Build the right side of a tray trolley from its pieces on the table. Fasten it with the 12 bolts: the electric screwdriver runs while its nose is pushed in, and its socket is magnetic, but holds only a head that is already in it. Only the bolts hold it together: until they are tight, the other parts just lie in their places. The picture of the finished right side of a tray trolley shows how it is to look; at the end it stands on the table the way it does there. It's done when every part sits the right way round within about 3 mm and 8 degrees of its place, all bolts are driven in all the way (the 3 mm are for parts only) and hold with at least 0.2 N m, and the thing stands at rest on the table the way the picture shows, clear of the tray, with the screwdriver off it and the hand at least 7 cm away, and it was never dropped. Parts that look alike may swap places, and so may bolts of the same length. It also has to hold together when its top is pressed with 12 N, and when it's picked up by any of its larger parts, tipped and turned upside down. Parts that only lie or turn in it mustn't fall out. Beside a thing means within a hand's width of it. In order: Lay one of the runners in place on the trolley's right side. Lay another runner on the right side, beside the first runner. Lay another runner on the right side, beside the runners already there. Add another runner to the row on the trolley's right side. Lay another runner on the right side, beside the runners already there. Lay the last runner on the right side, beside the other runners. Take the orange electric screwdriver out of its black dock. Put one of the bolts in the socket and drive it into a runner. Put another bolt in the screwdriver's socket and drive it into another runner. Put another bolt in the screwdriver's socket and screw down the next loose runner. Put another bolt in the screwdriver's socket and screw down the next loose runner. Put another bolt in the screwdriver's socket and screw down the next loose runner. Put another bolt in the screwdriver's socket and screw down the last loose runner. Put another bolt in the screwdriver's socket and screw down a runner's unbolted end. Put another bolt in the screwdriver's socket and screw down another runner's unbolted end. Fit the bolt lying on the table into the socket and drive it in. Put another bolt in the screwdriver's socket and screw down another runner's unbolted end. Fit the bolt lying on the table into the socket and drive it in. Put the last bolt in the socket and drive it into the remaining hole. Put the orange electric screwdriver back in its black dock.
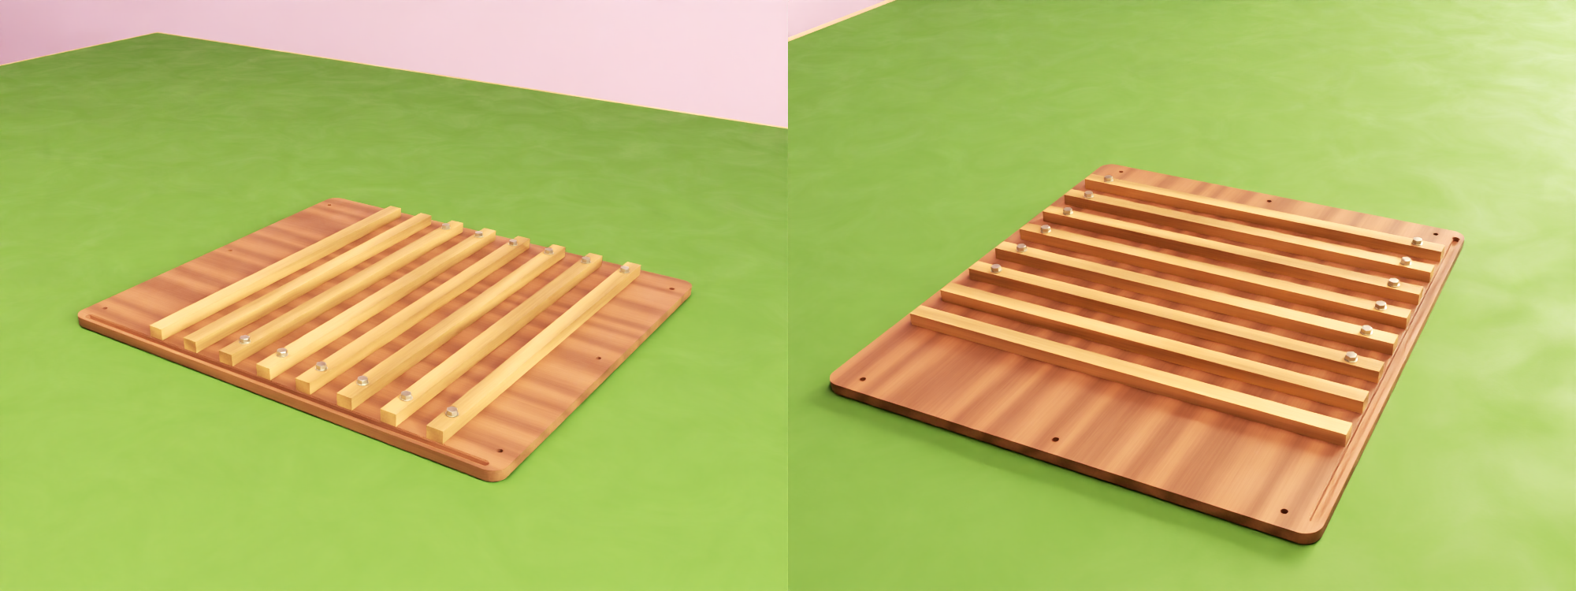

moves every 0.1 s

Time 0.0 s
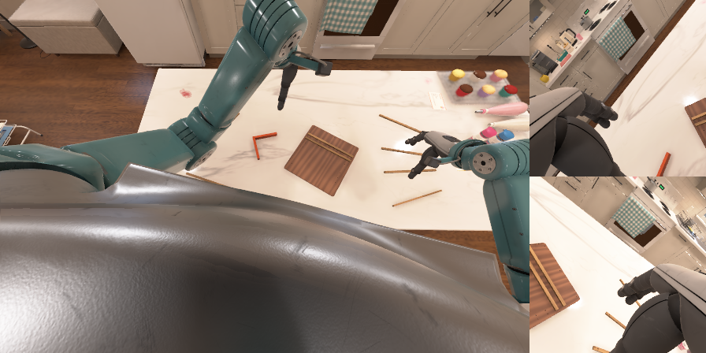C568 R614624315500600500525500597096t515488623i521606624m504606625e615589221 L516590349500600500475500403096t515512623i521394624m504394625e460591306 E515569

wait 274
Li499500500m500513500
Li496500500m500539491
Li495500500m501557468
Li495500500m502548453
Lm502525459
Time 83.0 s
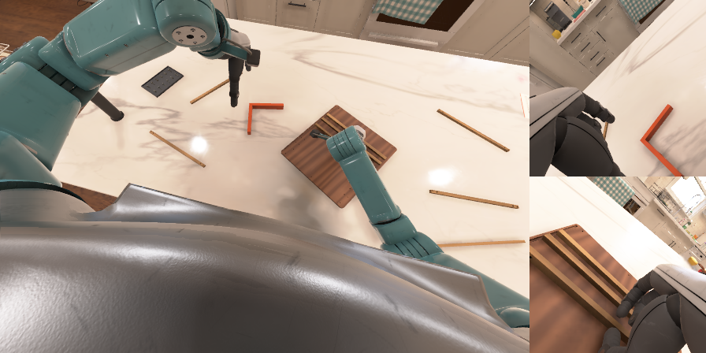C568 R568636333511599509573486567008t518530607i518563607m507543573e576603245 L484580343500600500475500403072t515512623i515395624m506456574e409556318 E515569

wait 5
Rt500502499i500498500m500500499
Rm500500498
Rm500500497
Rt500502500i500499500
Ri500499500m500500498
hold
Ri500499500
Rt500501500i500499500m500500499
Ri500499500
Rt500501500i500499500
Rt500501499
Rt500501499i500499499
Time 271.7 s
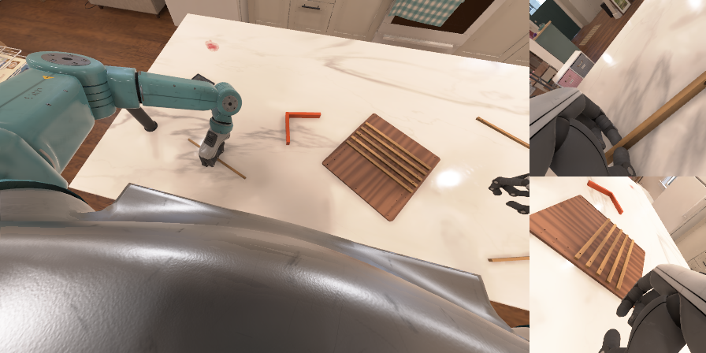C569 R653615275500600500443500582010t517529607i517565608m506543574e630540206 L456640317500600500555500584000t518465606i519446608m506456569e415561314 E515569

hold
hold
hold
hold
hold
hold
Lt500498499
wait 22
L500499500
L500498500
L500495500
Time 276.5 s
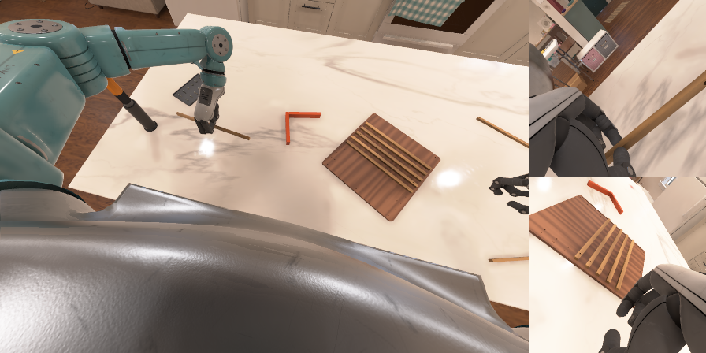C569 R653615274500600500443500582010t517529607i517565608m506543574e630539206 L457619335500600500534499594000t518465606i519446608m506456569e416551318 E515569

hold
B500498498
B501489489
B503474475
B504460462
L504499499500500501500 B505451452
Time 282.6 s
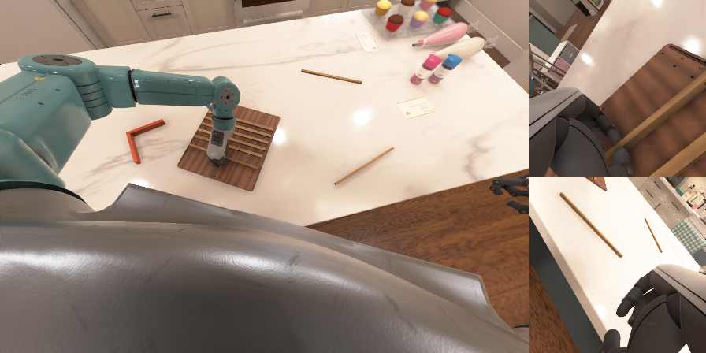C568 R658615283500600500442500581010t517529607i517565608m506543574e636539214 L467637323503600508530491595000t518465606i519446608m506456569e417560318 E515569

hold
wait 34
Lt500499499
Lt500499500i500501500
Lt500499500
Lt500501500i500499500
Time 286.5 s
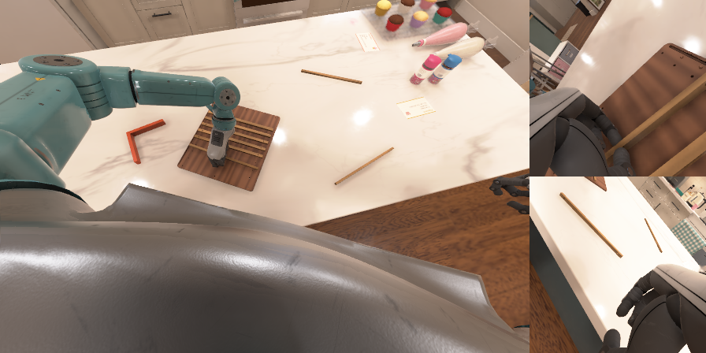C568 R658615283500600500442500581010t517529607i517565608m506543574e636539214 L467637323503600508530491595000t518465607i519446608m506456569e417561318 E515569

L500500501t500501500i500498500
Lt500502500i500497500
Lt500503501i499497500
Lt500503500i499496500
Lt500501499
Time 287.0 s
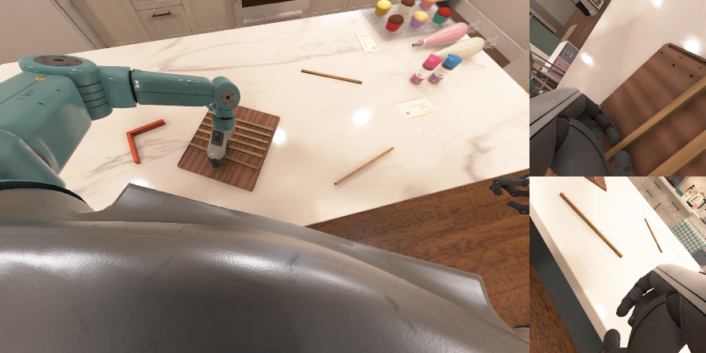C568 R658615283500600500442500581010t517529607i517565608m506543574e636539214 L467637323503600508530491595004t517468607i518442607m506456569e417561318 E515569

Lt500499499
hold
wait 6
Li500500501
hold
hold
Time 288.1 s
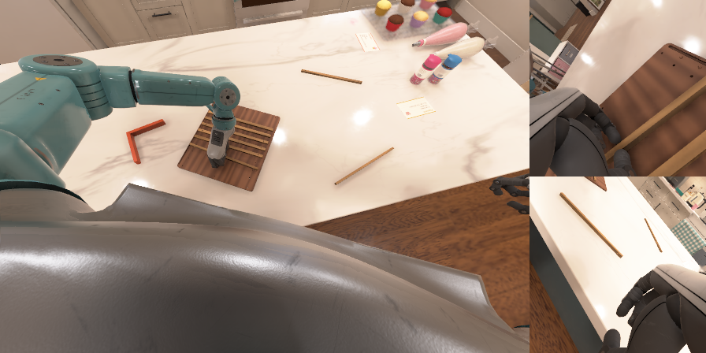C568 R658615283500600500442500581010t517529607i517565608m506543574e636539214 L467637323503600508530491595004t517467606i518441608m506456569e417561318 E515569

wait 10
Li499500500
hold
hold
hold
hold
hold
hold
hold
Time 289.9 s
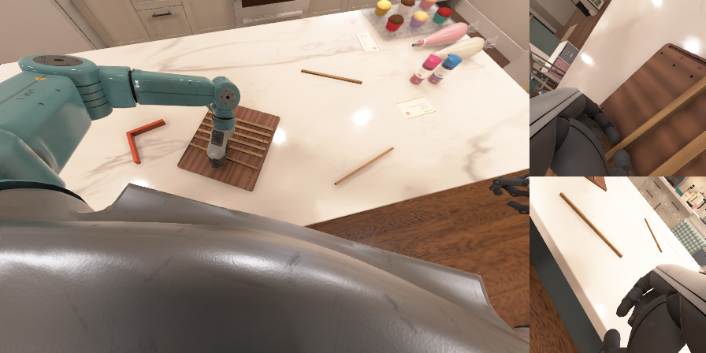C568 R658615283500600500442500581010t517529607i517565608m506543574e636539214 L467637323503600508530491595003t517467606i518441608m506456569e417560318 E515569

L500500501503500499500
L500499502507500498500
L501499503508500497500i500501499e493493499
L502499505507500497500
L502499505i500500499
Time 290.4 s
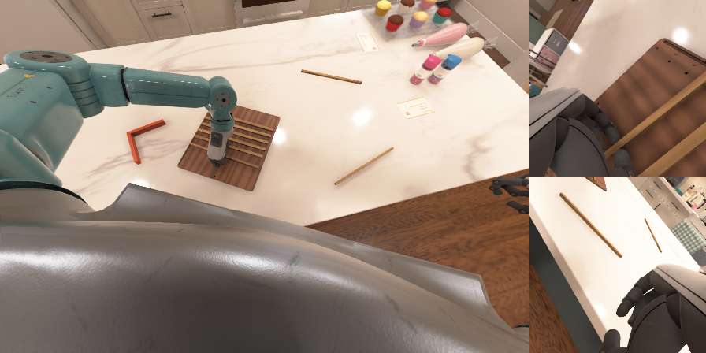C568 R658615283500600500442500581010t517529607i517565608m506543574e636539214 L468637326507598519529480593003t517467606i518442607m506456569e415559318 E515569

L501499504502500499500i499498500m500500502
L502499504501500500500m500500503
L502498504i500498501m500500504
L501498503m500500503
L501499503m500500502
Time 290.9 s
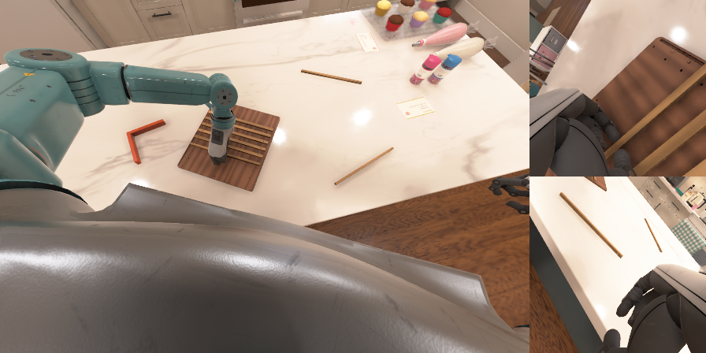C568 R658615283500600500442500581010t517529607i517565608m506543574e636539214 L469636327507598520529479593004t517467606i518439608m506456573e415558318 E515569

L501499503
L501499503m500500501
L501499502498500501500
L500498500495500502500t500502500i499498500
L500499497492500502500t500504500i499496500
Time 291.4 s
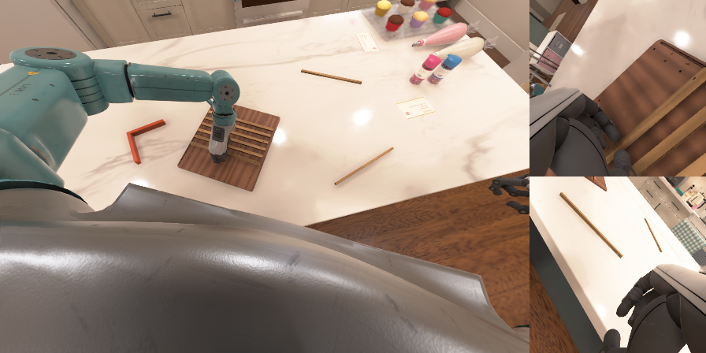C568 R658615283500600500442500581010t517529607i517565608m506543574e636539214 L469635328505599515530484594006t517468606i518438608m506456574e417558319 E515569

L499501495490500503500i499497500
L499503495493500502500
L499504496497500501500
L499504497
L499502498
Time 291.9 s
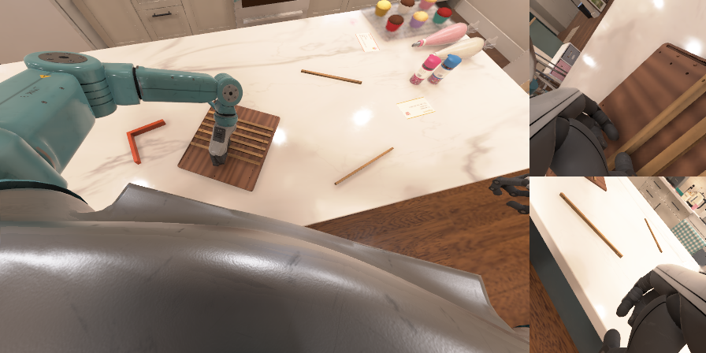C568 R658615283500600500442500581010t517529607i517565608m506543574e636539214 L468637325503600507530493595010t518471606i518436608m506456574e419560319 E515569

L499501498
L499500498
L499497499499500501500
L500494501497500501500
L496492507496500501500
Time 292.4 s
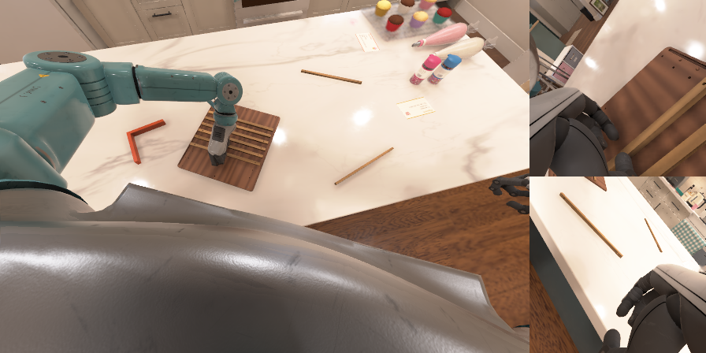C568 R658615283500600500442500581010t517529607i517565608m506543574e636539214 L468636325502600505530495595010t518471606i518436608m506456574e419560319 E515569

L491492514497500501500
L488493519498500501500
L488494519498500501500
L492496513
L497498505
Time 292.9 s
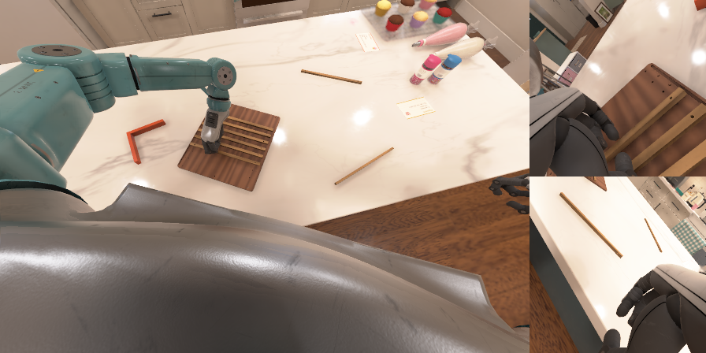C568 R658615283500600500442500581010t517529607i517565608m506543574e636539214 L462632333500600500530500595010t518471606i518436608m506456574e420558320 E515569

hold
L500500500500500500500
hold
hold
L500500500
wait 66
L502501496505500499500
L504502492510500497500
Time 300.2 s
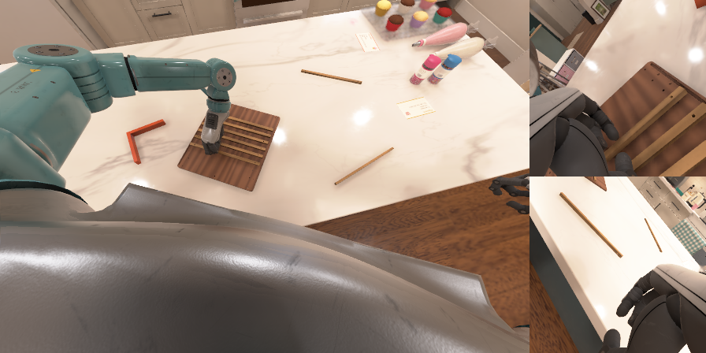C568 R658615283500600500442500581010t517529607i517565608m506543574e636539214 L463632332501600506530494595010t518471606i518436608m506456574e419558320 E515569

L505503489512500495500
L505504490512500495500
L503506494508500497500e491498497
L501508498503500499500
L501506502
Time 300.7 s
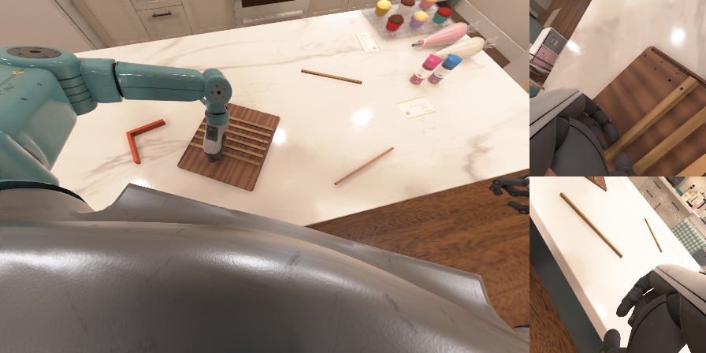C568 R658615283500600500442500581010t517529607i517565608m506543574e636539214 L465635329507598520529479593010t518471606i518436608m506456574e413557318 E515569

L502502504
L502500504
L501500503
L501500503
L501500503
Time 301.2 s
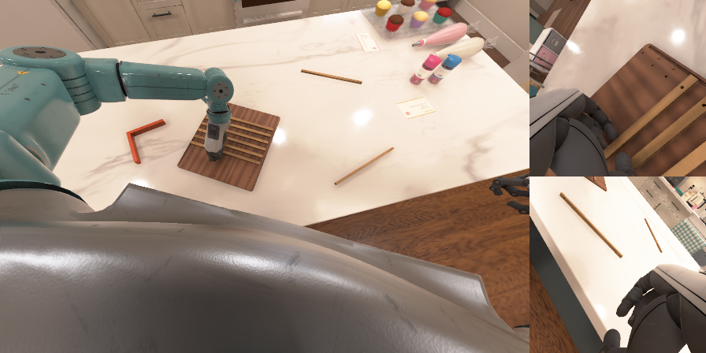C568 R658615283500600500442500581010t517529607i517565608m506543574e636539214 L466635331507598519530479593011t518471606i517434608m506456574e414557318 E515569

L501496502
L500492502
L498492503495500502500
L495494506490500504500
L494497507487500504500
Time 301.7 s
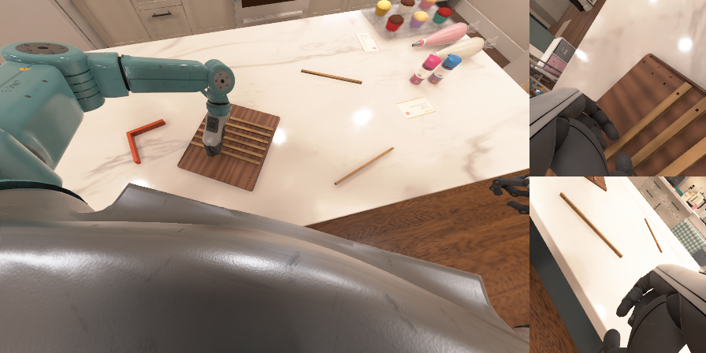C568 R658615283500600500442500581010t517529607i517565608m506543574e636539214 L464632333503599510530489595010t518471606i517435608m506456574e416556319 E515569

L495499506487500504500
L497499504492500503500
hold
hold
hold
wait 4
